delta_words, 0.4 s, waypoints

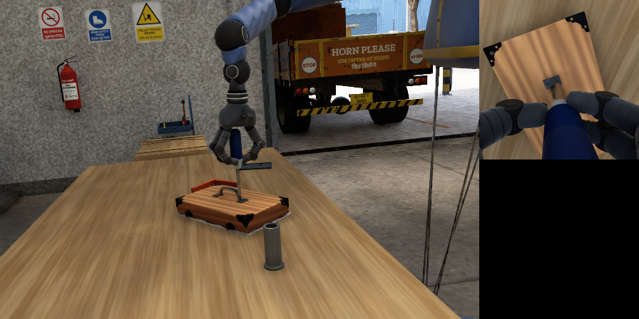R -27 286 1191, -6 100 1, -92 -6 -39, 18, tips 0 -21 157, 15 16 159, -15 22 159. Base. Camera 1222, -2 23 97, 100 8 0

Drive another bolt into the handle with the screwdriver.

R right 1 down 5 near 3 tipaway 0 close 14t500513494i500495499m500482490
